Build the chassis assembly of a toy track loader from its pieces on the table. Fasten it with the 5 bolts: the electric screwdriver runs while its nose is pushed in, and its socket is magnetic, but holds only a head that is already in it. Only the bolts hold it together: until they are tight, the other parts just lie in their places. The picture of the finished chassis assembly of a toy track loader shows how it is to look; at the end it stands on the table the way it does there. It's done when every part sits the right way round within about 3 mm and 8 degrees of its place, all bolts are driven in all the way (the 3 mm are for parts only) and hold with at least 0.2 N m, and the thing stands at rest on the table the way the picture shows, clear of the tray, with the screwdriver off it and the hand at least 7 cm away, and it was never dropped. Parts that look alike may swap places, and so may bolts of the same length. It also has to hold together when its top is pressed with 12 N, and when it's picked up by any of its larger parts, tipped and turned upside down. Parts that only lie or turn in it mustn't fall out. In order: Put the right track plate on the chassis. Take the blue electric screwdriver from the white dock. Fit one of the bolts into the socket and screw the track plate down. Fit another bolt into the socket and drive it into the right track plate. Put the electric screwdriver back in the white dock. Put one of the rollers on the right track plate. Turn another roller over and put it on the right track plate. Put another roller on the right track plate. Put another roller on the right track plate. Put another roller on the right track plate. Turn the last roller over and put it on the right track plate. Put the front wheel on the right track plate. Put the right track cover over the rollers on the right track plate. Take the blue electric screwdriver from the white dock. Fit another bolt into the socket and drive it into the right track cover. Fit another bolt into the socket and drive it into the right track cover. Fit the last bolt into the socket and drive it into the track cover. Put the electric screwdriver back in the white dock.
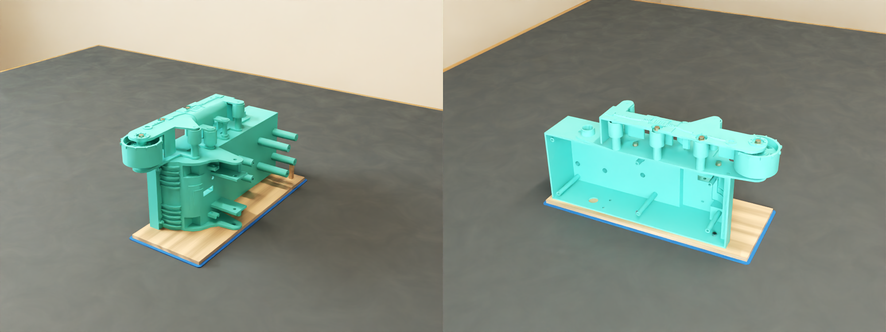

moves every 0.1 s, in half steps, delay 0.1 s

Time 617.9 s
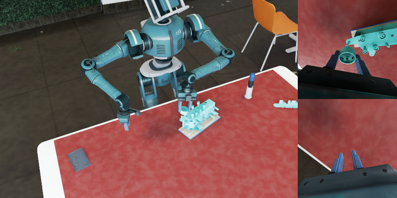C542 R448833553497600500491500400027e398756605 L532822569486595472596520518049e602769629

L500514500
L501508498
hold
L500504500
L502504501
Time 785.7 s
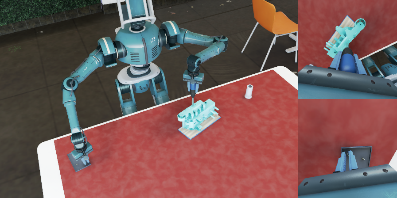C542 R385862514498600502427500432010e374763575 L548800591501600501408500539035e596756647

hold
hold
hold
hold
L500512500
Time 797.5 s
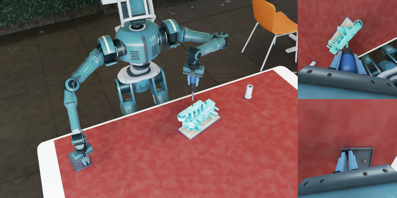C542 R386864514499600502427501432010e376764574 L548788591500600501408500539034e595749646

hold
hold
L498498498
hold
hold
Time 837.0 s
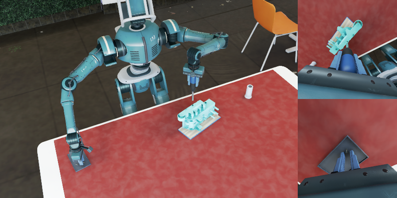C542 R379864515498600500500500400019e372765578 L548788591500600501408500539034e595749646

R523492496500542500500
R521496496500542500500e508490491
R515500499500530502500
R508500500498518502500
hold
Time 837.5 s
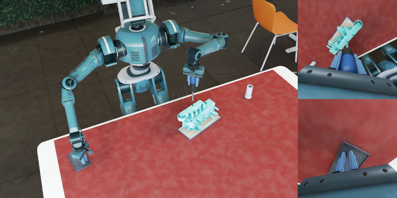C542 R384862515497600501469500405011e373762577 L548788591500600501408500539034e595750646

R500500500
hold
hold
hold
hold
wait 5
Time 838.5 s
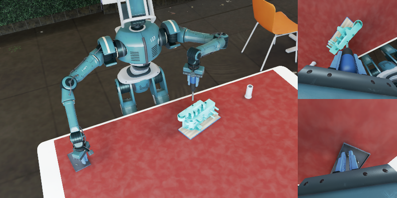C542 R384862515497600500466499406011e373762577 L548788591500600501408500539034e595750646

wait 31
R500502500
R500508502
R500510502
R500510500
R500508500
R500508500
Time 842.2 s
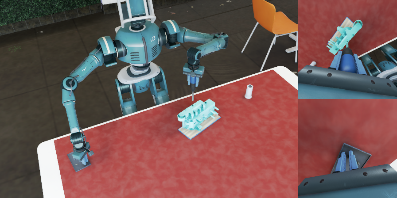C542 R384864515497600500466499406011e373763576 L548788591500600501408500539034e595750646

R498506500
R500506500
hold
hold
R502504500502500498489
hold
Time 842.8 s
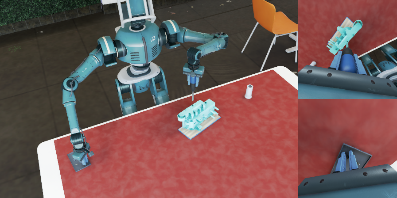C542 R384865515497600500465499406011e374764576 L548788591500600501408500539034e595750646

hold
R500502500
hold
hold
hold
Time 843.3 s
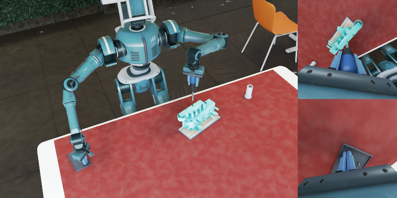C542 R384865515498600501465500406002e374764576 L548788591500600501408500539034e595750646

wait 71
R500500500 L496498499500500502500
R500494500 L484500497497500504500
R505482503500504500500 L467502491493500507500
R517468507504514499500 L442502486490500510500
R535460517511526498500 L422502481487500514500
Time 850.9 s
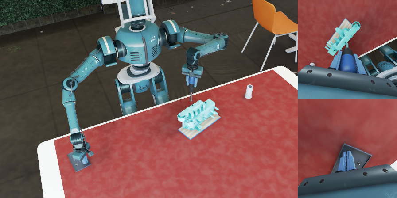C542 R384863515498600501464500407002e373763576 L545789590498600498408498539034e595750645

R554456527517540497500 L405500477484500517500
R571456534523552496500 L397498475482500519500e477506463
R586462541527558497500 L395500475482500521500
R595470545529560500500 L395504475482498521500
R595482547530560504500 L397510475482498521500
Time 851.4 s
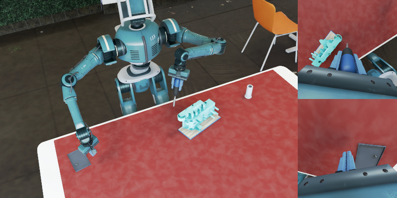C542 R399852523503599517432515428002e375756575 L520789583483597484409490540034e589752635

R597480544531562506500 L395510473480500520500
R596482541533562509500 L398514472480500520500e463522458
R596482541533560511500e539504477 L404518471482500519500
R595482543534558513500 L412526468484500519500
R595478543533556517500 L422530470487500516500
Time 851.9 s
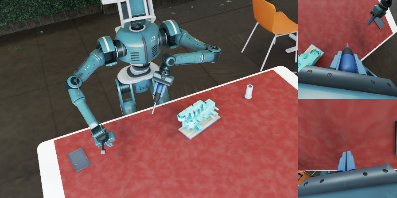C542 R427847537514590541403521486002e386757568 L491793575465588467411480542034e577761622

R595480547535554519500 L438534473489500512500
R591476547537554520500 L459528480493500507500
R591470547538552522500 L480520486495500503500
R581466545536546523500 L493510493
R568464538531538520500
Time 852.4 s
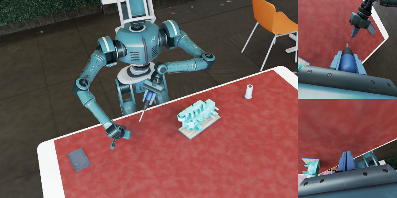C542 R449841548522578558406502533002e395757564 L479800570459582461413477543034e571767619

R551468529522528514500
R531478518513516509500
R516486511
R507492505502502500500
R504496503
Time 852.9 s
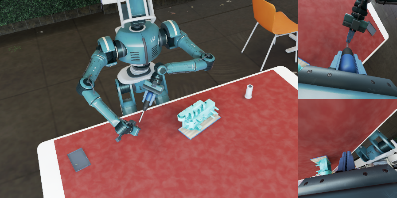C542 R461833556527570566416484551002e400756563 L479801569458582461413477543034e571767619

R502498500
R502498500500500500500
hold
hold
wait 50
R502496500
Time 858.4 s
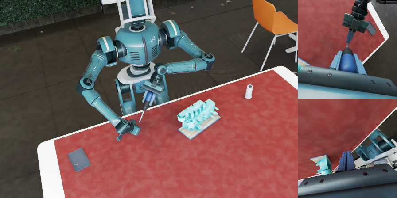C542 R462833556527570566416484551002e400756563 L479801569459582461413477543034e571767619

R505492503498502500500
R509488504498504498500
R507488505498504498500
R505488505498504498500
R503488505
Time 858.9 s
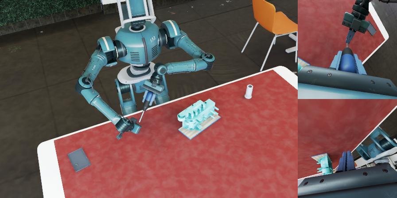C542 R463831557529571565417485553002e399754563 L479801569459582461413477543034e571767619

R504490503
R504494503
R504496503e507492497
hold
R502498500
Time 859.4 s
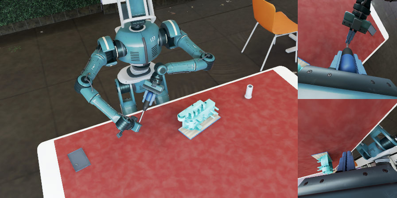C542 R464829558530571564417486554002e398753563 L479801569458582461413477543034e571767619

hold
R500498502
R500496500
hold
R502496500
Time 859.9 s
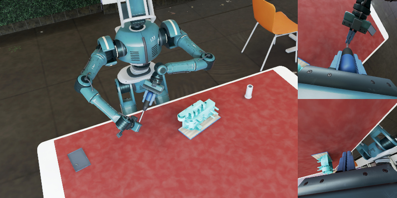C542 R464829558530571564417486554002e398752563 L479801569458582461413477543034e571767619

R504498503504494503500
R502498502509484508500
hold
R502498500498504498500
R502498502490520490500
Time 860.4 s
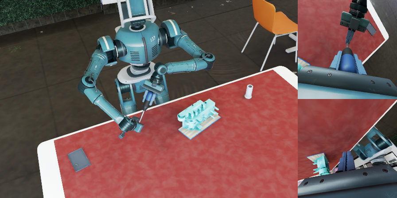C542 R464829558523570568414481548002e403753562 L479801569458582461413477543034e571766619

R500496502488526487500
R502496502490522488500
R502498500495512493500
hold
R502498500
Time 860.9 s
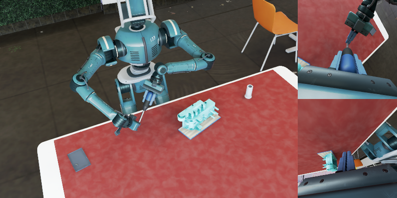C542 R465829558539573557422493563002e392751565 L479801569458582461413477543034e571766619

hold
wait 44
R502498500502498500500
R502498502507488505500
R502496502510480510500
R504496501504494503500 L498502498500500502500
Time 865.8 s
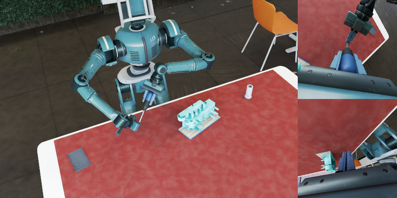C542 R465829558534572561420489558001e394751565 L479801569459582461413477543034e571766619

R502496500493514493500
R500494502488522487500 L496500499
R501494504490520490500
R502496502500502498500
R502498500513482509500
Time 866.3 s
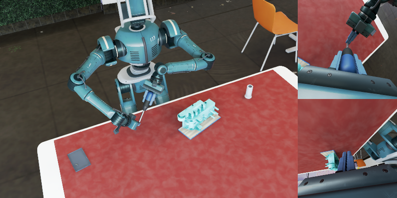C542 R465828558543574552426496567002e389751567 L479801569458582461413476543034e571767619

R504498501516472513500
R504498501516470513500
R502498502514472511500
R502498502514474511500
R502498502514476511500
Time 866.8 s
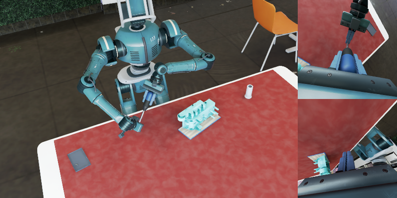C542 R464828558521570568414480547001e402753562 L479801569459582461413477543034e571766619

R502496502512478511500
R502496502509486506500
hold
R502498502502498500500
hold
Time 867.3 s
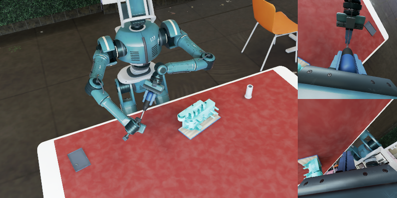C542 R464828558508566575410472534002e412755561 L479801569458582461413476543034e571766619

hold
hold
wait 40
R500498502500502500500
R500498502495510495500
R502498502490520490500
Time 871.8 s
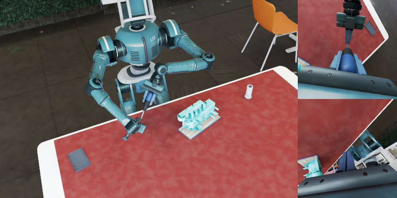C542 R464828558510567573411474537002e410755561 L479801569458582461413476543034e571767619

R502496500488526487500
R502498502488528487500
R502498500487528485500e440484515
R500498500486528487500 Le498500498
R500498500486528487500e443490519
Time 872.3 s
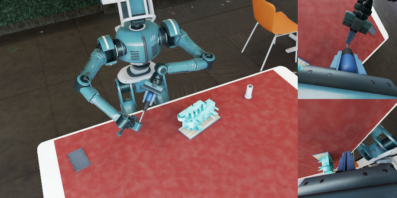C542 R465828558535573558421490560002e394751565 L479801569458582461413476543034e571766619

R500500502488526487500
R500496500487526485500 L498496500
R500502502489526486500
R500498500488528487500
R500498500486528487500
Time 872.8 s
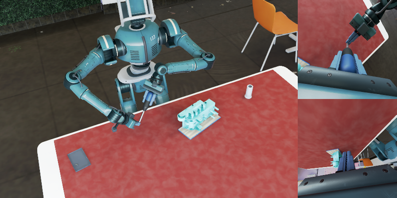C542 R465829558554574541436505576001e382750570 L479801569458582461413476543034e571766619

R500498500486528487500
R500500500487526485500
R500500500487526485500
R500500502488526487500
R500498502491518492500
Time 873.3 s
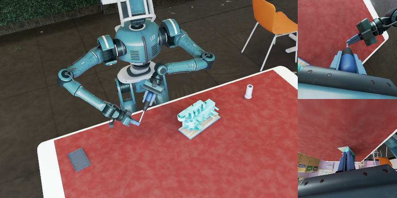C542 R466829558571569513461524589001e369750578 L479801569458582461413476543034e571766619

hold
hold
hold
hold
hold
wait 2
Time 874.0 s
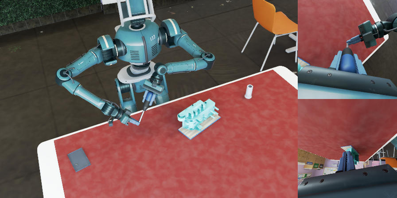C542 R466829558572568510464526590001e368750579 L479801569458582461413476543034e571766619

hold
hold
hold
hold
hold
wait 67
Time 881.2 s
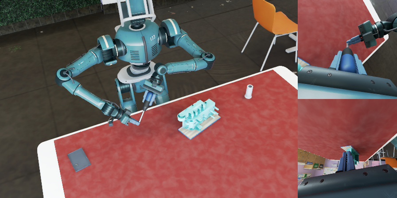C542 R466829558572568510464526590001e368750579 L479801569458582461413476543034e571766619

hold
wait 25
R502500500500500500515
R502500500500500500508
hold
hold
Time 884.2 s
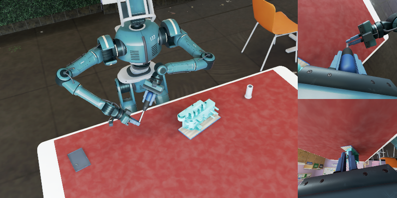C542 R466829558572568510464526590009e368750579 L479801569458582461413476543034e571766619

R498500500 L502496500
R494496499 L507492504500500500500
R482492496502500502500 L516484509503500496500
R464488489503504507500 L537472518508500491500
R441492480504506511500e467500530 L559462522511500488500
R420500470507510518500 L580456526516500483500
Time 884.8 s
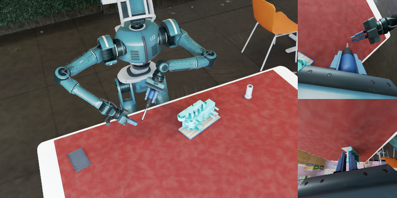C542 R459827556570571509465523591009e364749583 L486796572463586465412479542034e575761621

R403508463507514524505 L597454527521500478500
R397512455509514526500 L607456525523500476500
R394520450509516526500 L614462521523500474500
R396520449507516526500e489508514 L615472517523500474500
R398520449507518528500 L615480515523500476500e526468532
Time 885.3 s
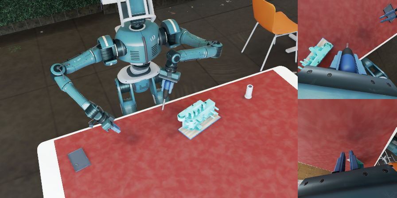C542 R432830544553584507474509596014e358750590 L514786579482597484408490539034e584751629

R396524447507518528500e500504500 L611496516523500476500
R398528447505518527500 L599510514518500479500e519486526
R396536451505518527503 L577528511516500483500
R400536450503518527500 L556530507511500488500
R400544452503518527496e516514481 L529530506507500493500
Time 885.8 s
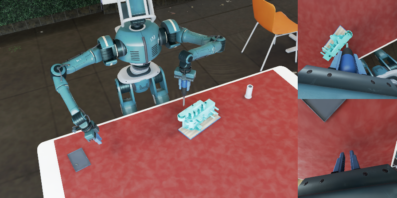C542 R405838531532595504490499599017e360750587 L537790582498600499408499538034e589749635

R402544450500520529500 L512516500
R403548452500520529500 L502508500
R409550455499520526500 L500504500
R418556459499518524500 L500504500
R433558466498514520500 L498502500
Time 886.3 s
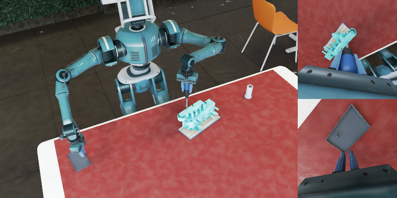C542 R382849520512599501506498600013e366754582 L538793582500600500407499538034e589750636

R454556477497510514500 L498502500
R470546486498506510500
R487532493
R496518497
hold
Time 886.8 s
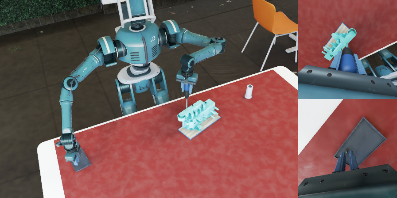C542 R373861515502600500513499599013e374762576 L538794582500600501407499538034e589751636

hold
hold
hold
hold
hold
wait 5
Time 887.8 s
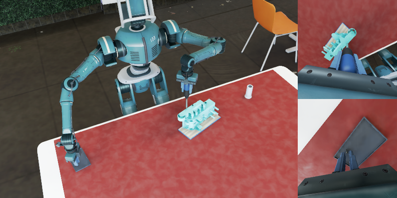C542 R373862515502600500513500599013e374763575 L538794582500600501407499538034e589751636

hold
hold
hold
hold
hold
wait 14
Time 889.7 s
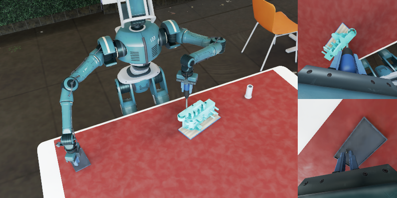C542 R373862515502600500513500599013e374763575 L538794582500600501407499538034e589751636

hold
hold
hold
hold
hold
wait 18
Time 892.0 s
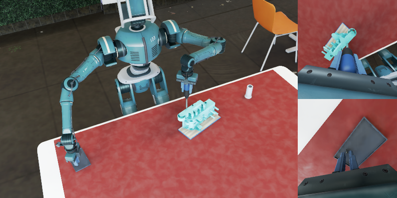C542 R373862515502600500513500599013e374763575 L538794582500600501407499538034e589751636

hold
hold
hold
hold
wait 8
L502502500
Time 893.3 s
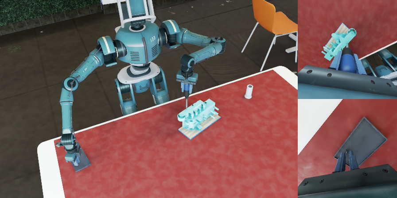C542 R373862515502600500513500599013e374763575 L538794582500600501407499538034e589751636

L502506500
L502510502
L500510500
L500506500
L500504500
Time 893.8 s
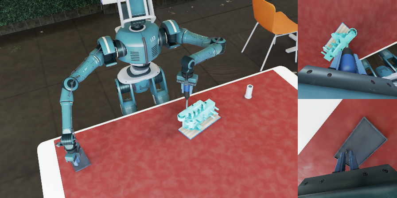C542 R373862515502600500513500599013e374763575 L539796582499600501407499538034e590752636

L500504500
hold
L500500500
L500500502
hold
